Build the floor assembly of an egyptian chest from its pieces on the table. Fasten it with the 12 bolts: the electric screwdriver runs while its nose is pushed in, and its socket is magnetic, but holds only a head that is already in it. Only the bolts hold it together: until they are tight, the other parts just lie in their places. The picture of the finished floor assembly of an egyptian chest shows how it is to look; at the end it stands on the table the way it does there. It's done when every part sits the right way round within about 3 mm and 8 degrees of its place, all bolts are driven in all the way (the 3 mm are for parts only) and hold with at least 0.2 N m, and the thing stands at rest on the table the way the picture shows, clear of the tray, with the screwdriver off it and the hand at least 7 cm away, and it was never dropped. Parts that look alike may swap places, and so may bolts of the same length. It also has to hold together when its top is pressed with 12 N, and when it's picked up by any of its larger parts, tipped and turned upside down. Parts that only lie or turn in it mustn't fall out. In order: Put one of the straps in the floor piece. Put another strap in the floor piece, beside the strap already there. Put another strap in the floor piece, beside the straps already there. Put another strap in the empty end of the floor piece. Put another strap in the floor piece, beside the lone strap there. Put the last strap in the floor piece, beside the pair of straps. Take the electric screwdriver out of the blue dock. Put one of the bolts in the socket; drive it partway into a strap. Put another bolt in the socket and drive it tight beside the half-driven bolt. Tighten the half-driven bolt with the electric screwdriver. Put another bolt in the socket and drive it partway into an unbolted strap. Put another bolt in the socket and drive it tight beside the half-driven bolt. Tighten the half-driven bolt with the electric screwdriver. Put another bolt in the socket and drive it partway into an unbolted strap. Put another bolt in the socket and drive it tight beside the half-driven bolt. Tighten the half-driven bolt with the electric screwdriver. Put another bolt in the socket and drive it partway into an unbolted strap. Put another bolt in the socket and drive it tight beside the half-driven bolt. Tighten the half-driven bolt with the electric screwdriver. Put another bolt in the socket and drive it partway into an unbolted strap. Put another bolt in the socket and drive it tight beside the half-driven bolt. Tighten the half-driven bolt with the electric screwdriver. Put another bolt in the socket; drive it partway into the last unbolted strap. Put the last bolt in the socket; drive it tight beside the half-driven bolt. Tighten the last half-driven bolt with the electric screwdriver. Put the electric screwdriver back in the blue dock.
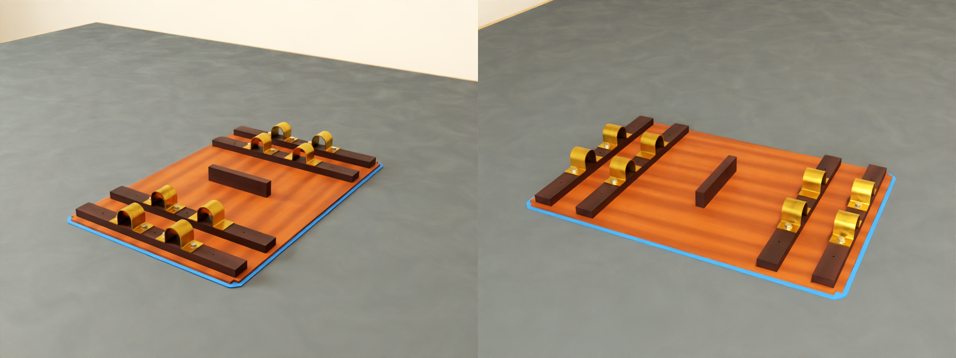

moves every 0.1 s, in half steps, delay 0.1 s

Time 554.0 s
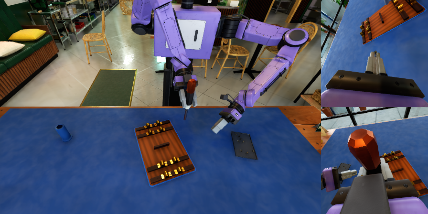C543 R532604363516549414402500482035e488504433 L563640360426549454498567574003e654559429

L467496521493512544500
L470498521517504548500
L470498524535502550500
L471500525543502550500
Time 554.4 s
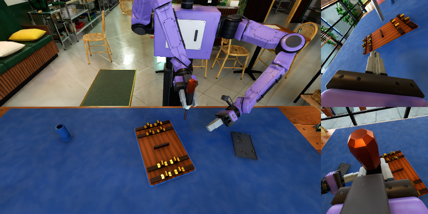C543 R532604362516549414402500482035e488504433 L558640363413528458484563576003e650563425

L471500525548506548500
L471502525549510547500
L471500525549514544500
L471500525551518540500
